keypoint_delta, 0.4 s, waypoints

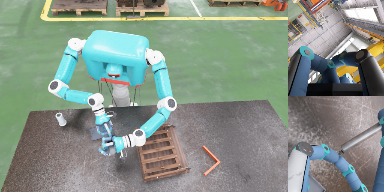R -173 995 551, 30 74 -60, -86 -6 -51, 0, tips 0 -5 111, 75 0 122, 0 6 111, -75 0 122. L -186 901 410, -94 0 -34, 33 19 -92, 0, tips 0 0 114, 6 0 77, 0 -10 77, -8 0 77. Base. Camera 1105, 3 76 65, 100 -4 0

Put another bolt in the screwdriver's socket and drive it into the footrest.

R501500497500500499500500499t500509491i500500500m500484485r500500500 L500499500502502496499500505t501499500i515499440m503488440r486497440 B500500500
